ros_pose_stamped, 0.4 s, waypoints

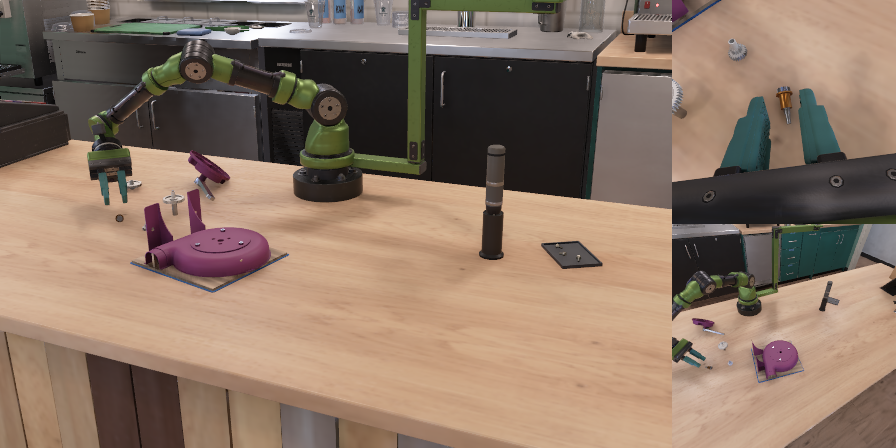R 338 -370 48, 59 58 -57, 70 -71 1, 28. Camera 1647 825 614, -84 -41 -36, -43 90 -2
pose: {position: {x: 0.3375, y: -0.3698, z: 0.0476}, orientation: {x: -0.817, y: -0.338, z: -0.432, w: 0.175}}
gripper: {position: 0.0280}

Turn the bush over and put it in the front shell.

pose: {position: {x: 0.3541, y: -0.3552, z: 0.0585}, orientation: {x: -0.893, y: -0.369, z: -0.241, w: 0.095}}
